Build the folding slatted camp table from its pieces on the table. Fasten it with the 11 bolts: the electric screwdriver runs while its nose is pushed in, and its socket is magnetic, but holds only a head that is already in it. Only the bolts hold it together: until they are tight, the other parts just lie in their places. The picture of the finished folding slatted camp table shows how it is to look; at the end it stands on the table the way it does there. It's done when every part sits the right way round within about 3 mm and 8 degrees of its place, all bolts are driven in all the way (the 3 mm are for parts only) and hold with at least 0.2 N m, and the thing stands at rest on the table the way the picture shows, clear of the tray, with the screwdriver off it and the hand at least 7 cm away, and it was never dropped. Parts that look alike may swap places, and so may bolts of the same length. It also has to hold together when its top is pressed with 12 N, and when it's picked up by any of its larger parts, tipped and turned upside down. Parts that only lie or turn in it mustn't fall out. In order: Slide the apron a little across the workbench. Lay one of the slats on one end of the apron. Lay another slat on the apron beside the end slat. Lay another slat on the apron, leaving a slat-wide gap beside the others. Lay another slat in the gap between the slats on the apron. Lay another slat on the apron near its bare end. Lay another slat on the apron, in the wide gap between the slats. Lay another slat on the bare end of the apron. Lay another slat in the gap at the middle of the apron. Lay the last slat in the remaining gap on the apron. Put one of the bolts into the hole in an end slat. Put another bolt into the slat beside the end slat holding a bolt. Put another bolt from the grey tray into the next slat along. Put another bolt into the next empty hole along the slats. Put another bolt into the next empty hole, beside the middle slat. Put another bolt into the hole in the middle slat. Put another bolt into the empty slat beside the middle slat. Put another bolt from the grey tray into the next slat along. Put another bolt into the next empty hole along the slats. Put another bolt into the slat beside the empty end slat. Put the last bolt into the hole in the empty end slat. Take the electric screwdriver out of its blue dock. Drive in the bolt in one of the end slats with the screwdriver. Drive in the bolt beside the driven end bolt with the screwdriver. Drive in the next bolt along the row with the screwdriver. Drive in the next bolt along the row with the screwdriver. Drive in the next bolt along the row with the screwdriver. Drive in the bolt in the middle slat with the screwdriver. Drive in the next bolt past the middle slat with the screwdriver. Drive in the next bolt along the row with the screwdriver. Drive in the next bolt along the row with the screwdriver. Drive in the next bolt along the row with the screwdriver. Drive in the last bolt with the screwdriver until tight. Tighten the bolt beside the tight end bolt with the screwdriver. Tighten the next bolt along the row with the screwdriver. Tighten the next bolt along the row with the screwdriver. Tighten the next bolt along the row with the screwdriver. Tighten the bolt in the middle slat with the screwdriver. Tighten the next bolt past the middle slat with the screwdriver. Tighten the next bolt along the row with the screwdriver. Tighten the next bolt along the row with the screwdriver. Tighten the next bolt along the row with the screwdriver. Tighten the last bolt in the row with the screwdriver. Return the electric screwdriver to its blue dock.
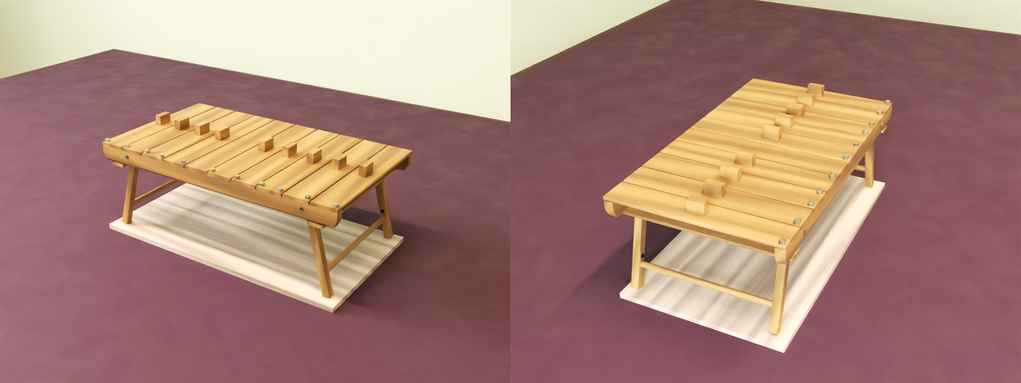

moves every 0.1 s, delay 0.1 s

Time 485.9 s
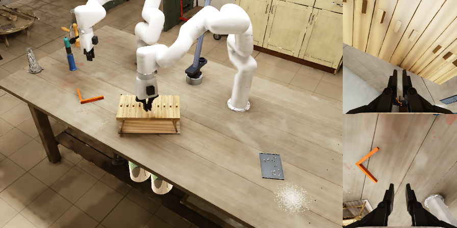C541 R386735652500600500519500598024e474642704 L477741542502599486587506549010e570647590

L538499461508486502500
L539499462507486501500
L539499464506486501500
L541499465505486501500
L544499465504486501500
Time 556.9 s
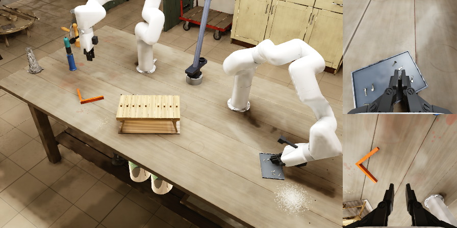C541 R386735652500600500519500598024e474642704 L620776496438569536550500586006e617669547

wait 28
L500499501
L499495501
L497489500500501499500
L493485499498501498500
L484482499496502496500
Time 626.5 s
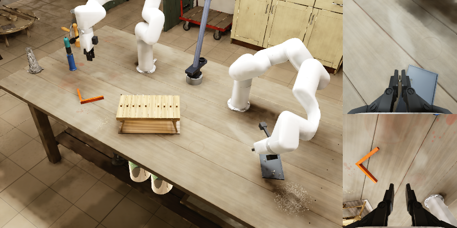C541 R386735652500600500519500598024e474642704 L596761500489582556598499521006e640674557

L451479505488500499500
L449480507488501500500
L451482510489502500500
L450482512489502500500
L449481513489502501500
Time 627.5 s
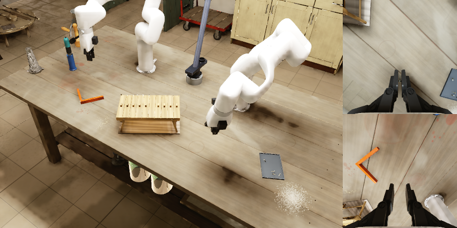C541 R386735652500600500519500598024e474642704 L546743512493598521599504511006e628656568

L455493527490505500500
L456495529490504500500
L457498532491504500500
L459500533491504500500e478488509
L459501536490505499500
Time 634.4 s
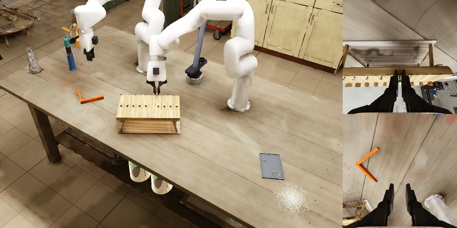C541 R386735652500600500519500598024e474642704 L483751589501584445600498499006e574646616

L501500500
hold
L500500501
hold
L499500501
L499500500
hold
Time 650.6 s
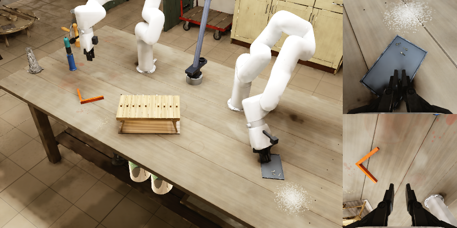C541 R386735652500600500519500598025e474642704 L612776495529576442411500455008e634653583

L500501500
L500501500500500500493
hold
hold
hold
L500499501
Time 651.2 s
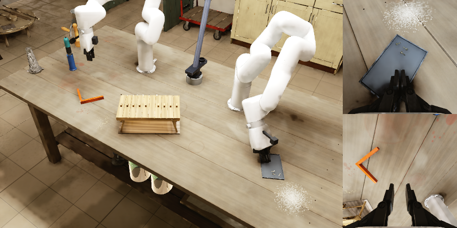C541 R386735652500600500519500598025e474642704 L612777495529576442411500455003e634653583

hold
L500501500
L501501499
L502499499
hold
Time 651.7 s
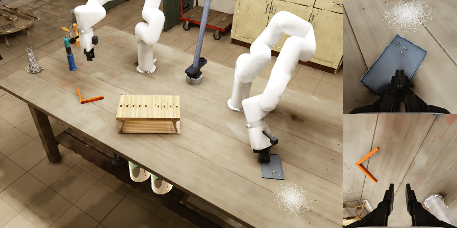C541 R386735652500600500519500598025e474642704 L612777495529577442411500455002e634653583

L502499499
L502500500
L502500500500500500514
L501500500500500500504
L500500500
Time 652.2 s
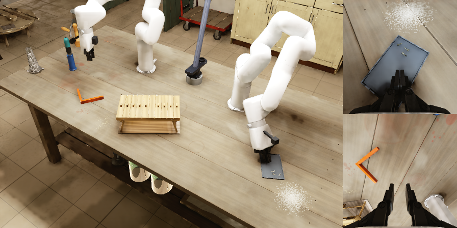C541 R386735652500600500519500598025e474642704 L613776495529576442411500455005e634653584

L500500502498500499500
L498500504496500498500
L497500506494500497500
L497500505493500497500
L498500504495500498500
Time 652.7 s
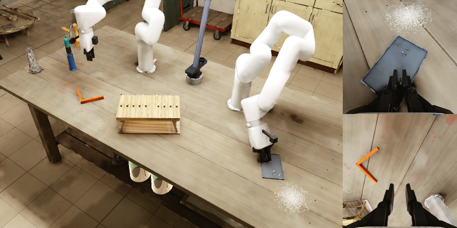C541 R386735652500600500519500598025e474642704 L612776496531572438411500455010e634653584

L498500502
hold
L500501500
L500500499500500500490
hold
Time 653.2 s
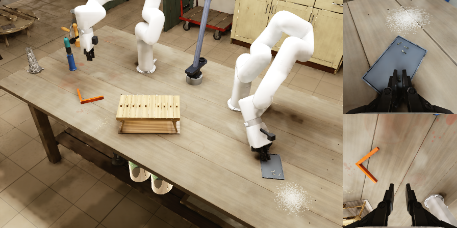C541 R386735652500600500519500598025e474642704 L611776497532570435411499455010e634653584

hold
hold
hold
hold
hold
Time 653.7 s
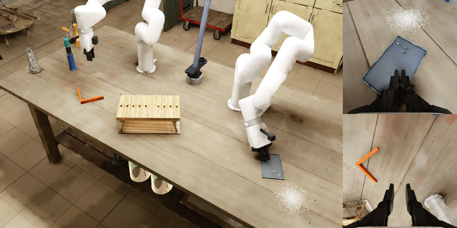C541 R386735652500600500519500598025e474642704 L612776497532569435410499455006e634653584

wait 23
L500499500
L500497500
L499493501
L498489502502501499500
L492484506505505498500
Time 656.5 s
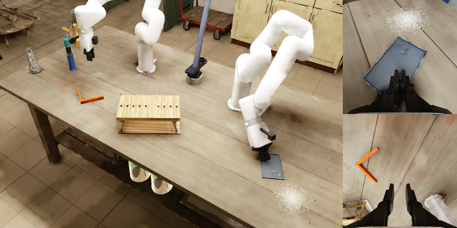C541 R386735652500600500519500598025e474642704 L611774497532570435410499456006e631650586

L484481512509509496500
L476484519514514494500
L469487524518518493500
L468488527520521493500e507500532
L464485526520524493500
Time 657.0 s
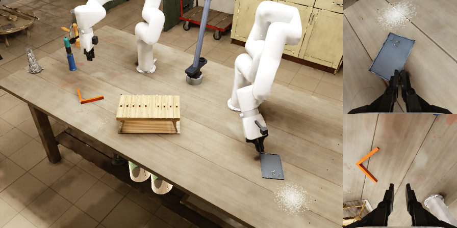C541 R386735652500600500519500598024e474642704 L601767506526580446404516477006e619644599

L462484526520526493500
L459485526521528493500
L457486525522531494500
L456486522521532496500
L455485521520533498500
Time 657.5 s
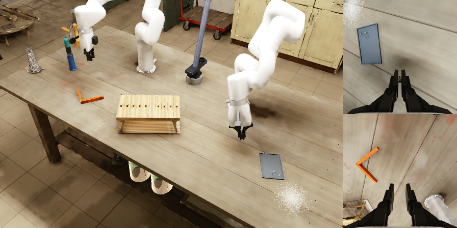C541 R386735652500600500519500598024e474642704 L580759519515594468409526533006e633650605

L454487522519534499500
L454487521517535500500
L453489523515536500500e500503468
L453489525513536501500
L455490529510537500500
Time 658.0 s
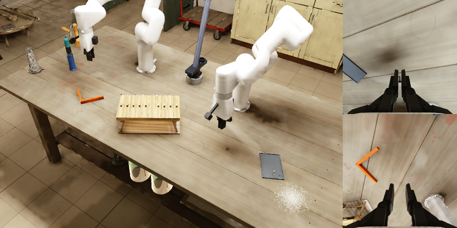C541 R386735652500600500519500598024e474642704 L556753530504600491448509585006e636653590

L458490531506537500500e494503474
L458491535501538500500
L461492536497537499500
L463492539494538498500e486497485
L467494539491537497500
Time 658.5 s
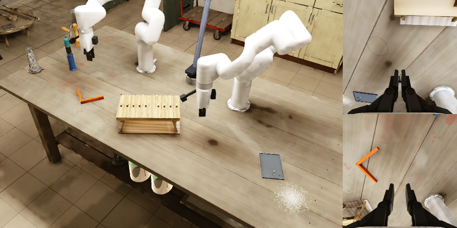C541 R386735652500600500519500598024e474642704 L535748548501600494511506599006e631653579

L468494539489537496500
L469495538489536494500
L468495536488535493500e465486501
L465495535488535492500
L463495533488534491500
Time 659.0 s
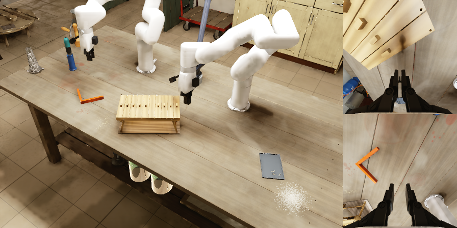C541 R386735652500600500519500598024e474642704 L519745567502596474570518569006e616647577

L459496534487534489500e448483526
L458497533487532488500
L458498530487529488500
L464501526489525489500
L471506522491520491500
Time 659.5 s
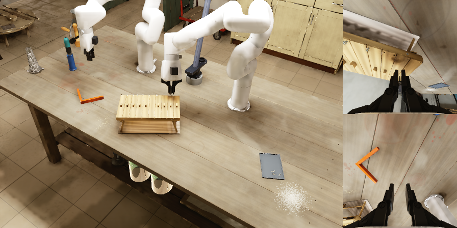C541 R386735652500600500519500598024e474642704 L498743583500588452598509517006e590641596

L482510512494512495500
L489512507497507497500
L496511503499503499500
L498508501
hold
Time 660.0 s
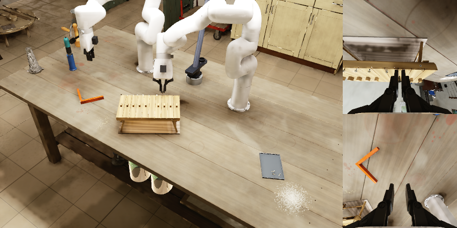C541 R386735652500600500519500598024e474642704 L491748589499584445600502500006e582642606

hold
hold
hold
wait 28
L501501500
L501502500
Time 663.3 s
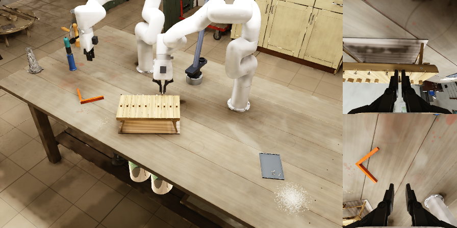C541 R386735652500600500519500598024e474642704 L491749589499584446600502500006e582642606

L501503500
L500503500
L501503500
L501503499
L500503499
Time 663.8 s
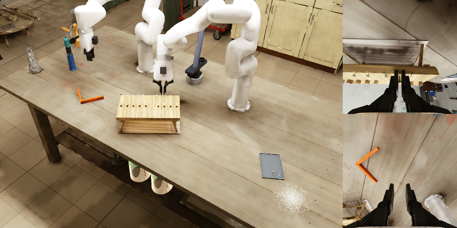C541 R386735652500600500519500598024e474642704 L491750589499584446600502500006e582642607

hold
L500501499
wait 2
L501501500
hold
L501501501
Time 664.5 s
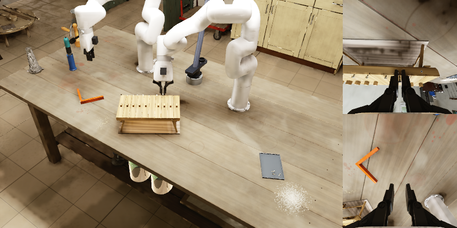C541 R386735652500600500519500598024e474642704 L491751588498584445600502500006e581642607

hold
hold
L500501501
hold
hold
L500501500
hold
hold
L500502501
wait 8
L500501501
L500500501
L500498500
L500496500
hold
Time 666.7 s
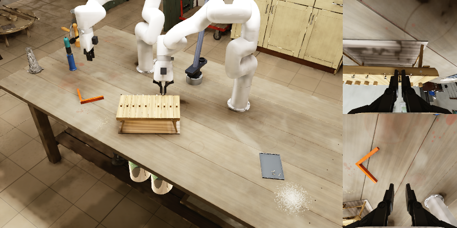C541 R386735652500600500519500598024e474642704 L491751588499584446600502500006e582642607

hold
hold
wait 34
L500501500
L500502500
hold
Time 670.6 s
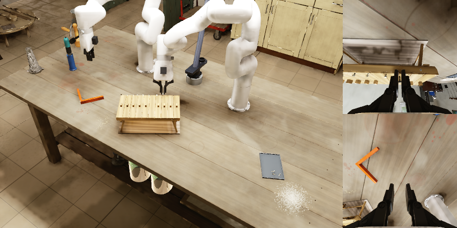C541 R386735652500600500519500598024e474642704 L491750589498584446600502500006e582642607

L500502499
hold
L501501499
hold
L501500501
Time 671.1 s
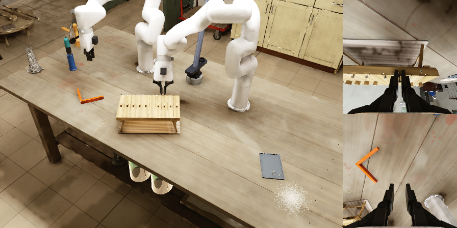C541 R386735652500600500519500598024e474642704 L491751588499584446600502500006e582642607

hold
hold
L499500501
hold
hold
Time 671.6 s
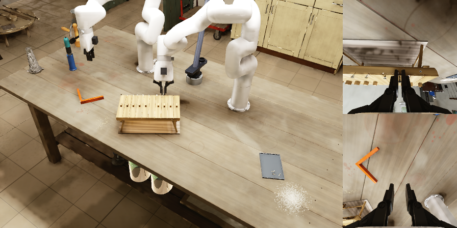C541 R386735652500600500519500598024e474642704 L491751589499584446600502500006e581642607

L499500500
L499500499
hold
hold
L501501500
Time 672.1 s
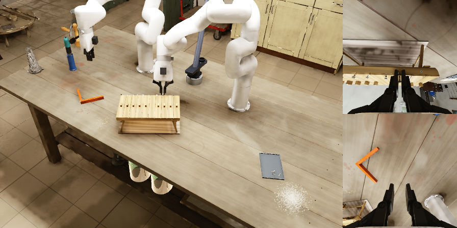C541 R386735652500600500519500598024e474642704 L491751589499584446600502500006e581642607

hold
L501501500
L500501500
hold
hold
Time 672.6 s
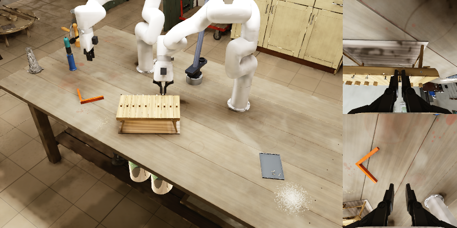C541 R386735652500600500519500598024e474642704 L491751589498584446600502500006e581642607

hold
hold
hold
L500500500500500500514
L500500500500500500504
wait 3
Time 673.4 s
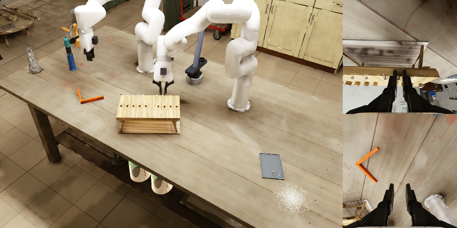C541 R386735652500600500519500598024e474642704 L491752589499584446600502500010e581642607

hold
hold
hold
hold
hold
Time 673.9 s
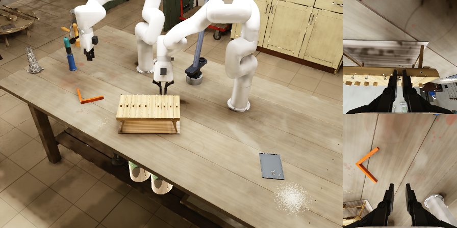C541 R386735652500600500519500598024e474642704 L491752589499584446600502500010e581642607

hold
hold
hold
hold
hold
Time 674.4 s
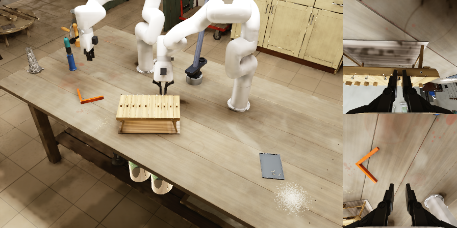C541 R386735652500600500519500598024e474642704 L491752589499584446600502500010e581642607

hold
hold
hold
hold
hold
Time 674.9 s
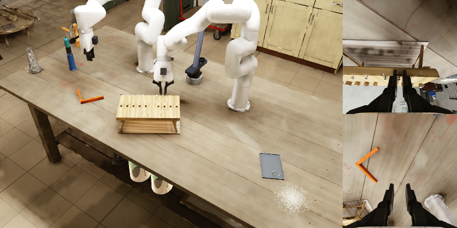C541 R386735652500600500519500598024e474642704 L491752589499584446600502500010e581642607

hold
hold
hold
hold
hold
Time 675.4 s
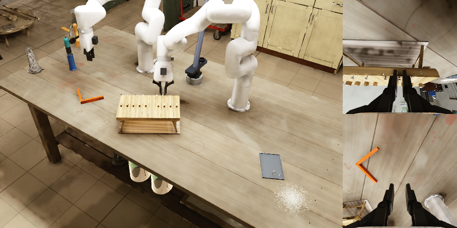C541 R386735652500600500519500598024e474642704 L491752589499584446600502500010e581642607

hold
hold
hold
hold
hold
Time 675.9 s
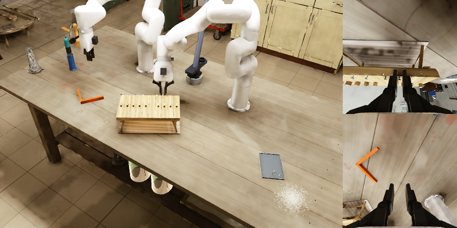C541 R386735652500600500519500598024e474642704 L491752589499584446600502500010e581642607

hold
hold
hold
hold
hold
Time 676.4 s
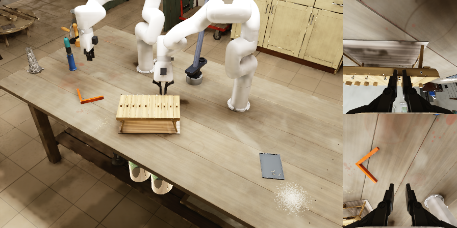C541 R386735652500600500519500598024e474642704 L491752589499584446600502500010e581642607

hold
hold
hold
hold
hold
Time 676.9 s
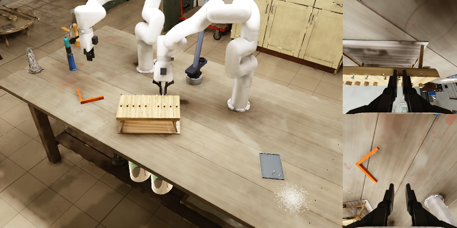C541 R386735652500600500519500598024e474642704 L491752589499584446600502500010e581642607

hold
hold
hold
hold
hold
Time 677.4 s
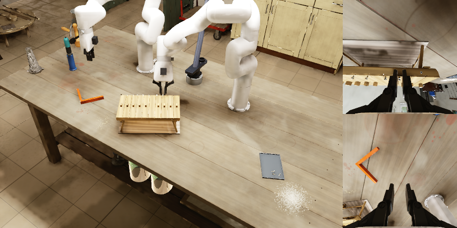C541 R386735652500600500519500598024e474642704 L491752589499584446600502500010e581642607

hold
hold
hold
hold
hold
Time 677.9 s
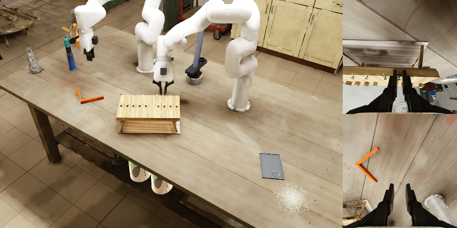C541 R386735652500600500519500598024e474642704 L491752589499584446600502500010e581642607

hold
hold
hold
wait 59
L500499500
L500496500
